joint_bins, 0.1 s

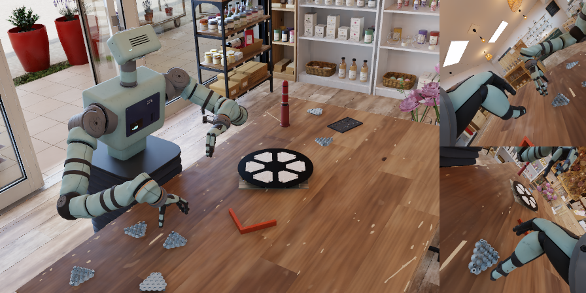R joints 36 52 -7 102 124 -110 -13, 479 -264 102, 0 1 -100, 16 99 1, 81, tips 13 -10 103, 18 89 104, 3 90 105. L joints 57 36 -31 117 85 -61 21, 473 -40 230, 11 -54 -84, -35 77 -54, 18, tips 13 -18 105, 13 -61 105, 5 -37 62. Torso joints 185. Base. Camera 1355 -1093 1007, -54 69 -48, 81 59 -7

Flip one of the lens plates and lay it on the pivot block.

130 125 126 123 134 118 118 255 128 128 128 128 128 128 128 128 128 129 116 123 118 128 135 110 58 128 128 128 128 128 128 128 128 128 128 128 128 128
